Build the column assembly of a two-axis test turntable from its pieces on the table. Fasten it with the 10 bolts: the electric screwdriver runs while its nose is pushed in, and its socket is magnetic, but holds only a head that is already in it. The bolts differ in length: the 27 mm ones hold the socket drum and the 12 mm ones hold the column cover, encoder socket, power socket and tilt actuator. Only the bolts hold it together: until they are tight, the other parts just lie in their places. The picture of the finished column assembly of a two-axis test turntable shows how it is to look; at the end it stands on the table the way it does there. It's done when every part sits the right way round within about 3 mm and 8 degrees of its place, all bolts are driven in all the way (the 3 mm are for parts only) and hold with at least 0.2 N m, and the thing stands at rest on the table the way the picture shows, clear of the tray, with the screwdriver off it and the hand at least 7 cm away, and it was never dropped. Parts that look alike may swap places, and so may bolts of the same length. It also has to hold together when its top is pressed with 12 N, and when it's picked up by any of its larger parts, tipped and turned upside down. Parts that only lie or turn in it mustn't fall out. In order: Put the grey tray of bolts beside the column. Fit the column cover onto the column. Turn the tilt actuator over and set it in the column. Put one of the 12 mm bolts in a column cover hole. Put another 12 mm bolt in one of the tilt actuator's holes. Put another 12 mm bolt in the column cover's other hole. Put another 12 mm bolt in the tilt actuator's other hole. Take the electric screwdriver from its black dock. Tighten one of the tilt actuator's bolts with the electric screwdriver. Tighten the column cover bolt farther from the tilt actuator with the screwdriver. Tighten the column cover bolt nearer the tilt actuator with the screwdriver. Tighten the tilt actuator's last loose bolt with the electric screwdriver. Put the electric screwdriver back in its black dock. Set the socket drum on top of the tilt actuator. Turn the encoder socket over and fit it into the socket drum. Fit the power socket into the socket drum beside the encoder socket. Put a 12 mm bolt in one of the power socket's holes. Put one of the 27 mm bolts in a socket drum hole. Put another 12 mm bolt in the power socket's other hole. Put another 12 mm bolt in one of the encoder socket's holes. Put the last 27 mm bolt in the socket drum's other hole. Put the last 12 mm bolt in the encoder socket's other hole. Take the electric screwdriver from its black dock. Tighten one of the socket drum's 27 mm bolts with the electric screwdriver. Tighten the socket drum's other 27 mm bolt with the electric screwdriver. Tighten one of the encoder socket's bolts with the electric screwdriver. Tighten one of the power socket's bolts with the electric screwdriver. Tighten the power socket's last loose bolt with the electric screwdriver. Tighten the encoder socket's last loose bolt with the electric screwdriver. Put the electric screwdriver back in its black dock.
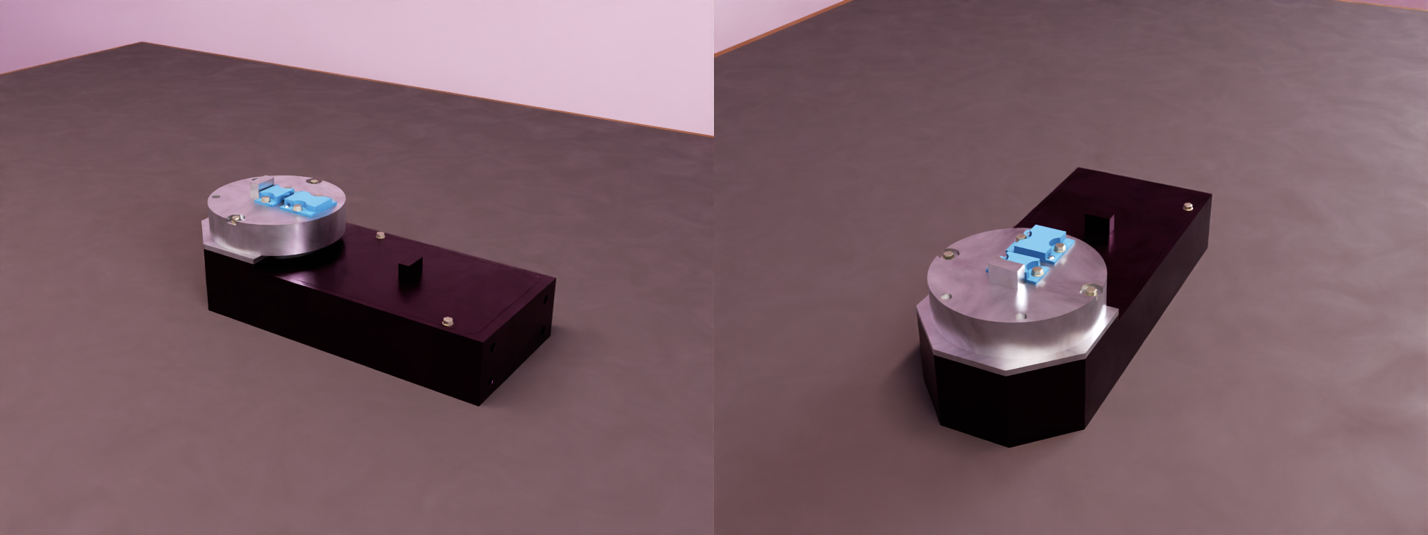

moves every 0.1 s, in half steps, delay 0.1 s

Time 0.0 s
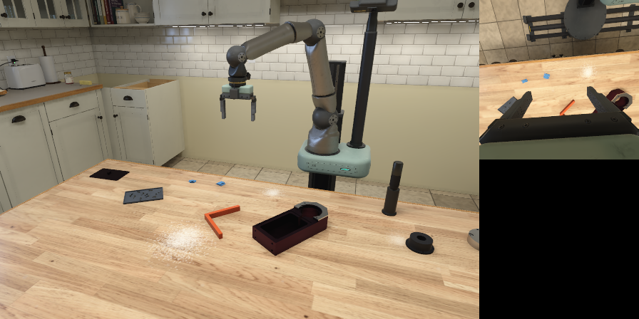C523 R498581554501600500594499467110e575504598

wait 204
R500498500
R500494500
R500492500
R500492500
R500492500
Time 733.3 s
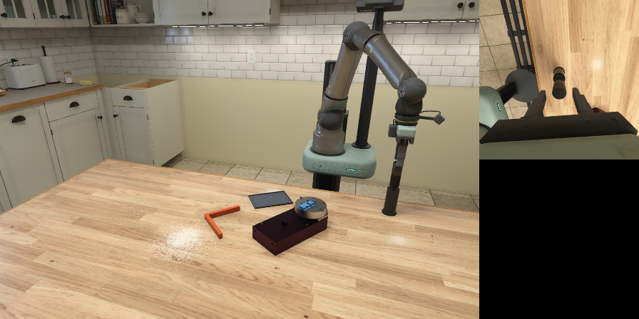C523 R630607493501600499466499406052e611508572

R500566500500498500500
R500552500
R500534500500500500500
R500520500
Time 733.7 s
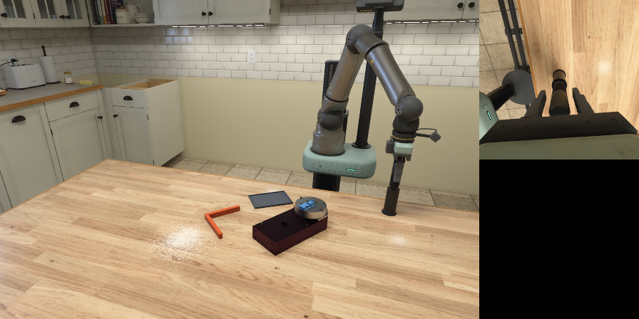C523 R630619493500600499467499406052e612511566

R500512500
R500506500
hold
hold
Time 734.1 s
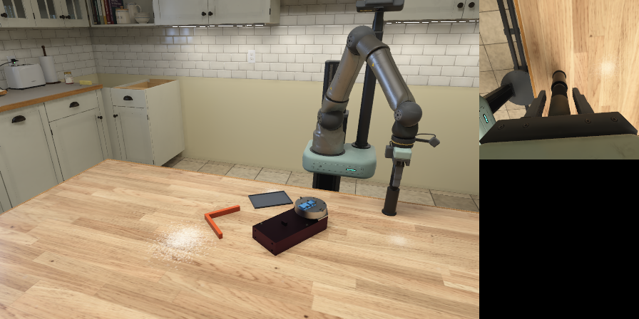C523 R630621493500600499467500406052e613511565

R500500500500500500460
R500500500500500500460
R500500500500500500460
R500500500500500500470
hold
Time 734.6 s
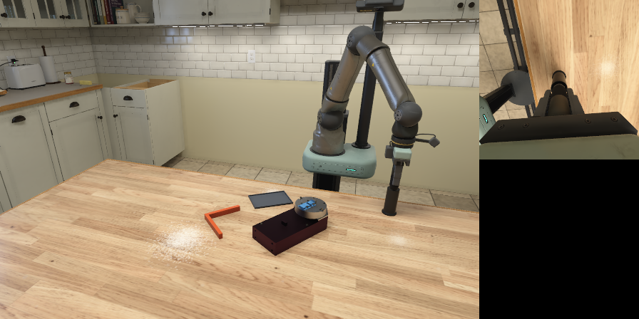C523 R630621493500600499467499406030e613511565

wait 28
R500498500
R500490500
R498478501
R498462501
R500448500
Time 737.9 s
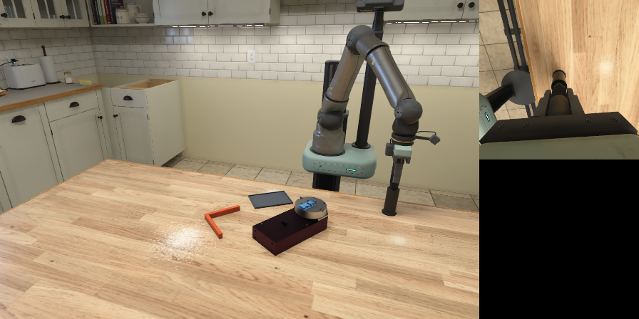C523 R630615493500600499467499406030e612510568

R502436499
R499430498
R495430498
R484434495
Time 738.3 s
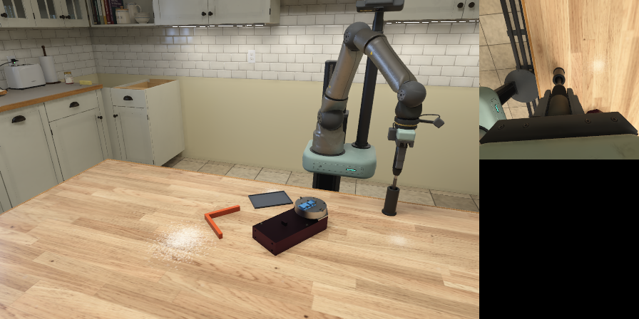C523 R629599492501600499467499406030e611507574

R470442489
R451450482
R432464476
R418476472
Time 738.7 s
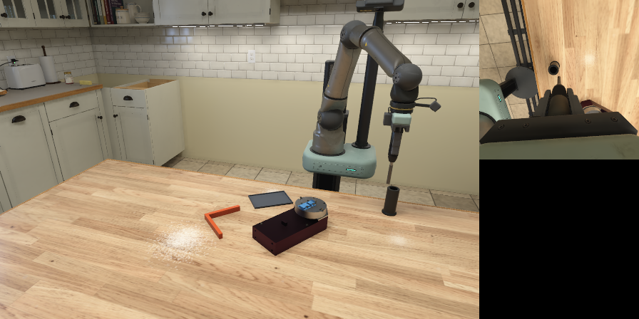C523 R617590488501600499467499406030e608506575

R409484468
R407490467
R406496465
R403502464501500502500
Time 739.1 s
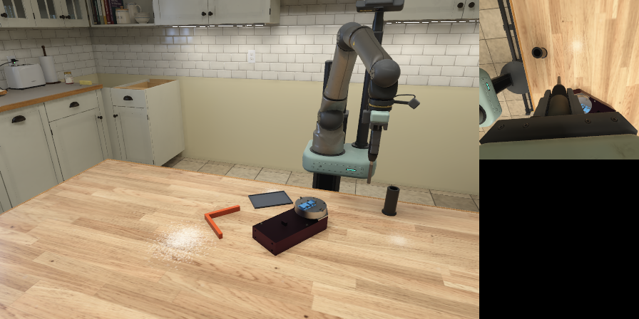C523 R599588481501600499467500406030e603509569

R405508463
R406514465
R407518467
R412522468
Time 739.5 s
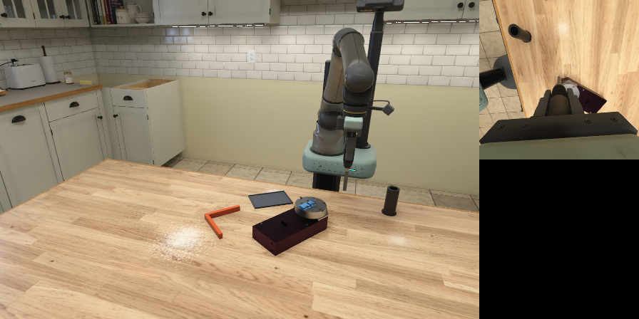C523 R577591473500600500467500405030e596514560

R424528474
R438530480
R457524486
R474518493
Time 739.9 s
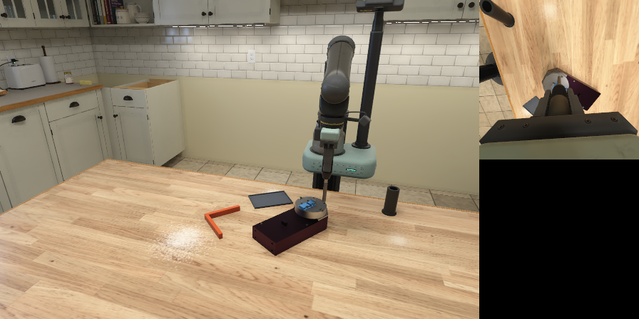C523 R563598469500600500467500405030e591520553

R490512498
R497506499
hold
hold
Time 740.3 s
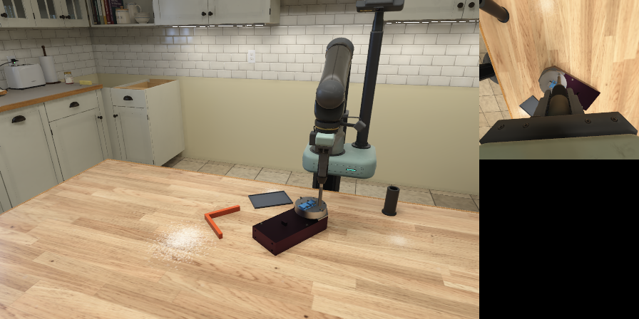C523 R562600468500600500467500406030e590520552

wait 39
R504500498
R505502497
R508504498
R508504498
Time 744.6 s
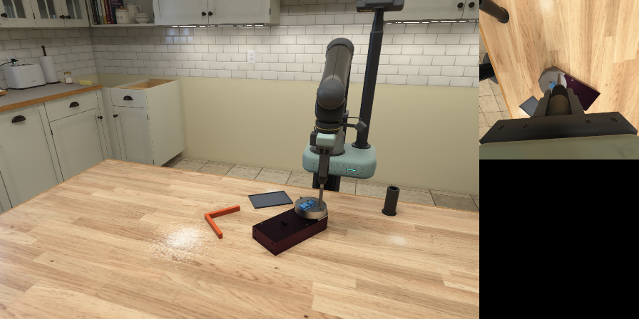C523 R563600468500600500467500406030e590521551

R505504497
R502504499
hold
R501502502
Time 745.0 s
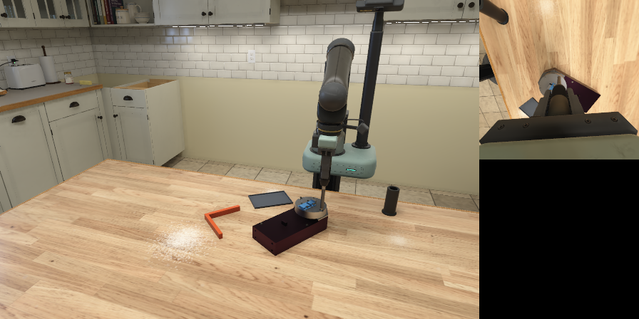C523 R564601467500600500467500406030e590521551

R500502500
hold
R500502500
hold
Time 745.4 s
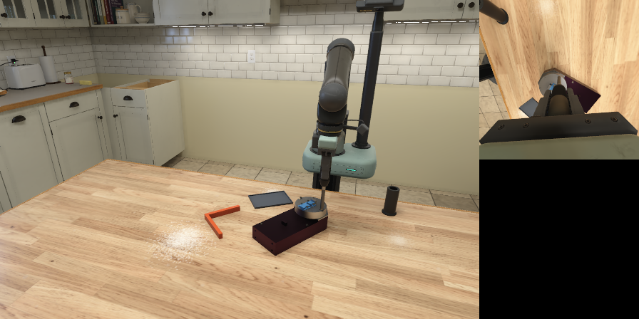C523 R564601467500600500467500406030e590521551

hold
hold
hold
hold
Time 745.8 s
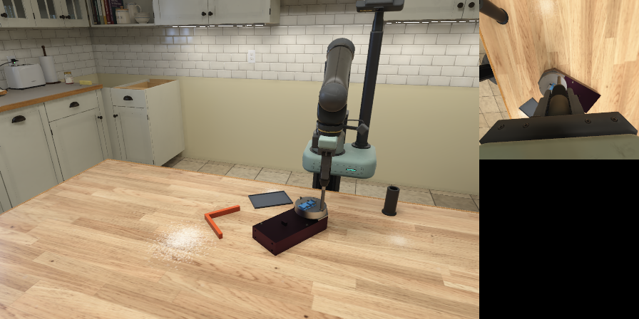C523 R564601468500600499467499406030e591521551

hold
hold
hold
hold
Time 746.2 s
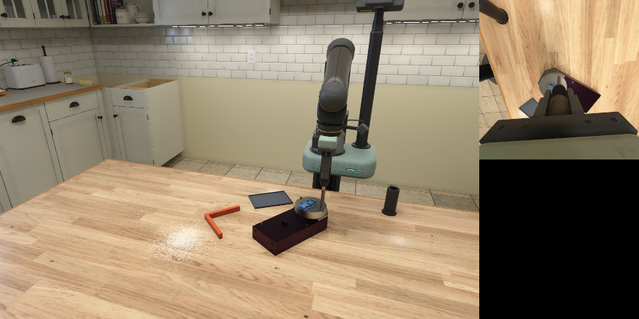C523 R564601468500600499467499406030e591521551

hold
hold
hold
hold
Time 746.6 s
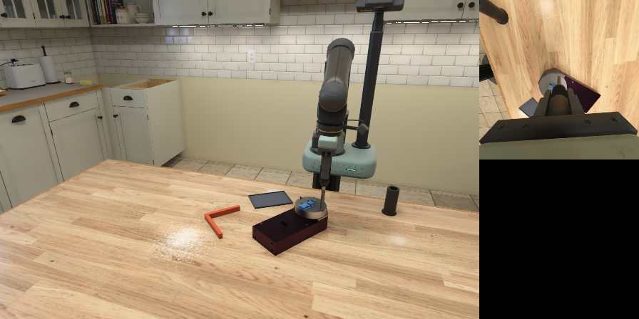C523 R564601468500600499467499406030e591521551

hold
hold
hold
hold
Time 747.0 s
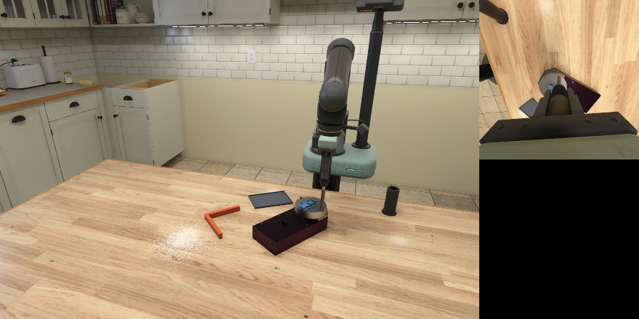C523 R564601468500600499467499406030e591521551

hold
hold
hold
hold
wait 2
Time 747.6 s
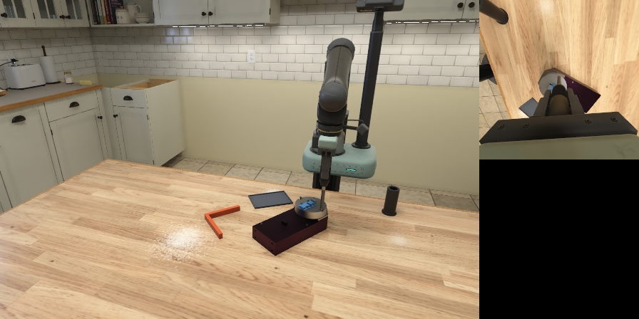C523 R564601468500600499467499406030e591521551

hold
hold
hold
hold
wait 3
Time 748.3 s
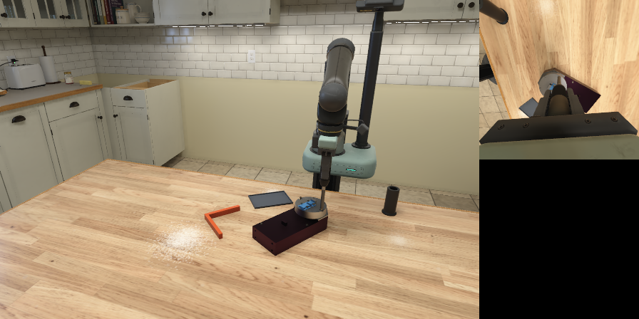C523 R564601468500600499467499406030e591521551

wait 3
R502504499
R502506499
R500506500
R500508500
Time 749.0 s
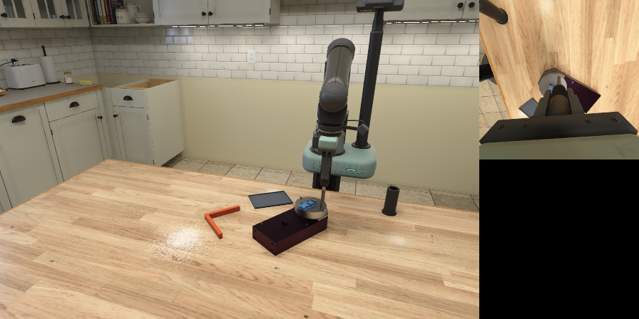C523 R564602467500600499467499406030e591521551

hold
hold
R500508500
R500510500
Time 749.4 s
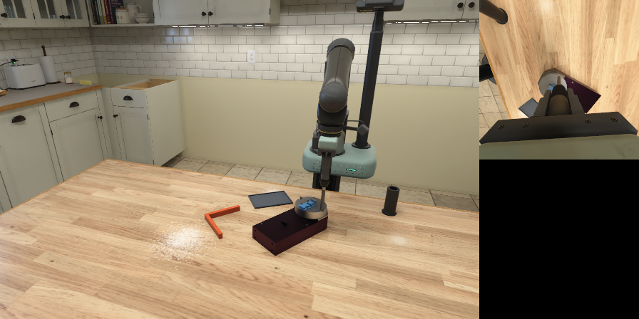C523 R564602468500600499467499406030e590521551

R500510500
R500510500
R500510500
R500510500
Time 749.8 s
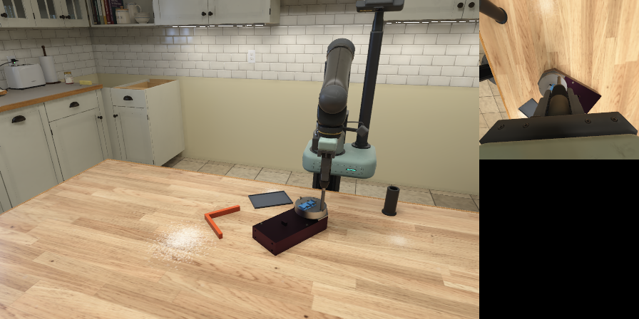C523 R564603468500600499467499406030e590521551

hold
hold
hold
hold
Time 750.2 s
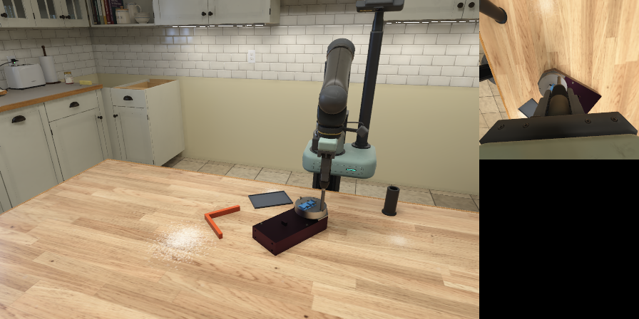C523 R564603468500600499467499406030e590521551

hold
hold
hold
hold
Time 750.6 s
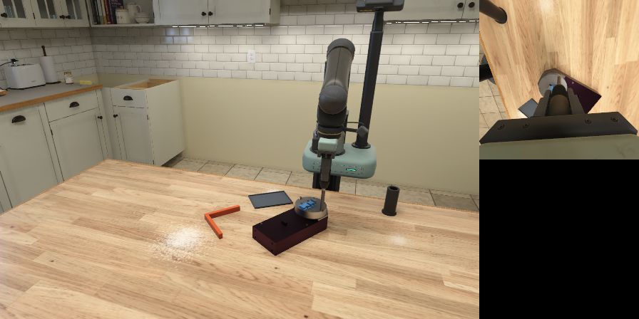C523 R564603468500600499467499406030e590521551

R502510499
hold
hold
hold
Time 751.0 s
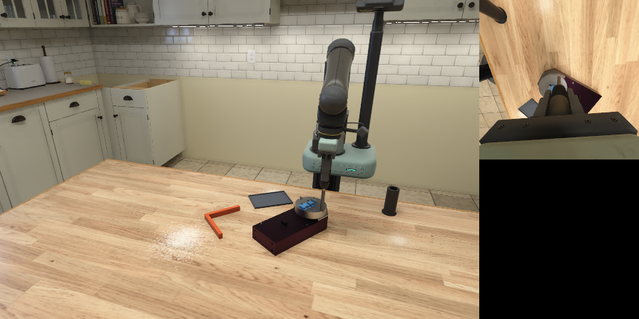C523 R564603468500600499467499406030e591521551

hold
hold
hold
hold
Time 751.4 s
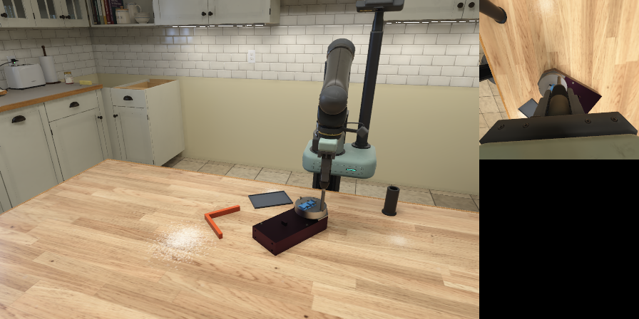C523 R564603468500600499467499406030e591521551

hold
R500508500
hold
hold
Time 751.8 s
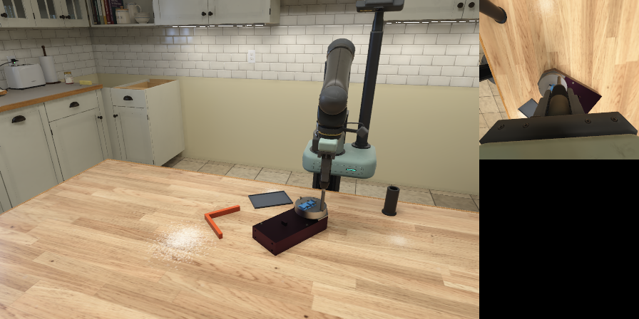C523 R564603468500600499467499406030e591521551

hold
R500510500
hold
hold
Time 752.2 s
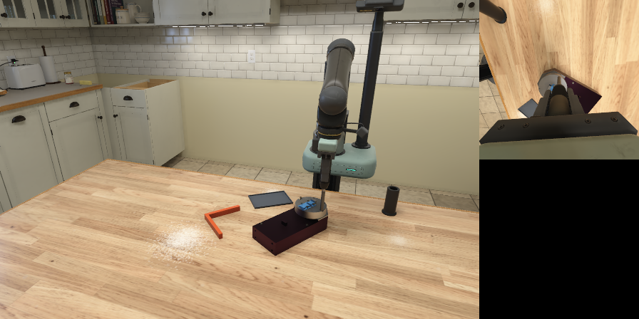C523 R564604468500600499467499406030e590521551

hold
hold
hold
hold
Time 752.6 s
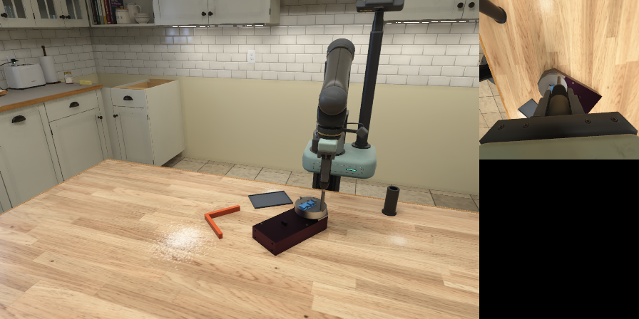C523 R564604468500600499467499406030e590521551

hold
hold
hold
hold
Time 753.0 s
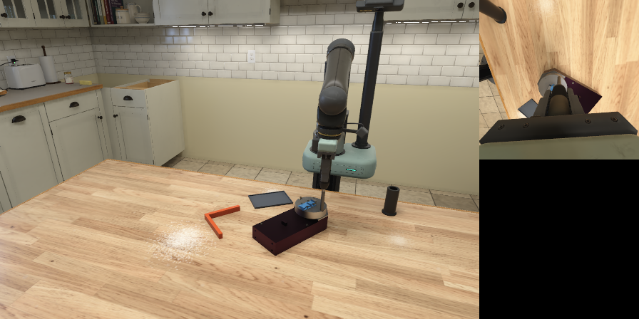C523 R564604468500600499467499406030e590521551

R499508498
hold
R500510500
hold
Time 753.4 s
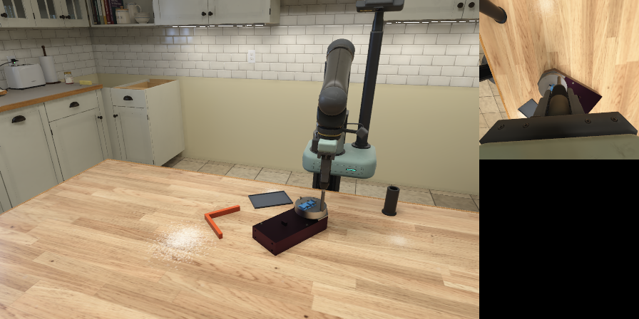C523 R564604468500600499467499406030e590521550

hold
hold
hold
hold
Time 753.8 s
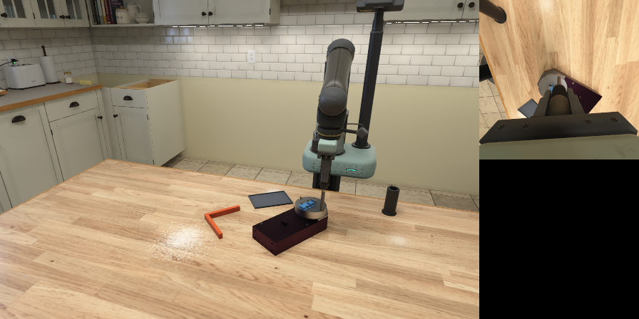C523 R564604468500600499467499406030e590521550

hold
hold
hold
hold
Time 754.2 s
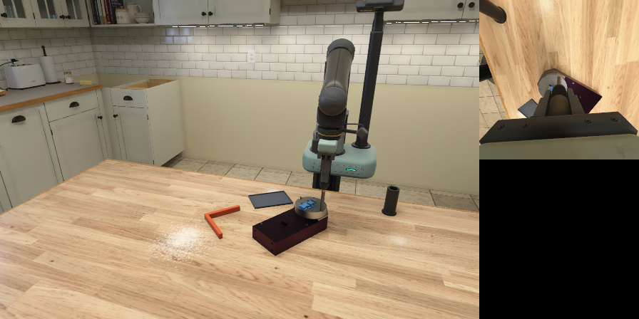C523 R564604468500600499467499406030e590521550

R502510499
hold
hold
R500508500
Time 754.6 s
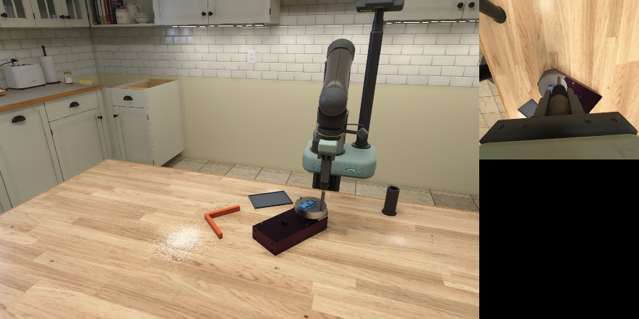C523 R564604468500600499467499406030e591521550

hold
hold
hold
hold
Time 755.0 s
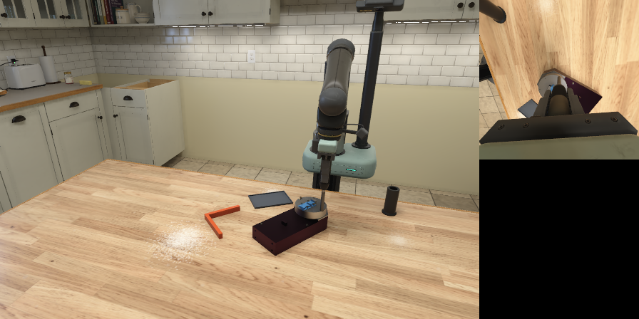C523 R564604468500600499467499406030e590521550

hold
R502510499
hold
hold
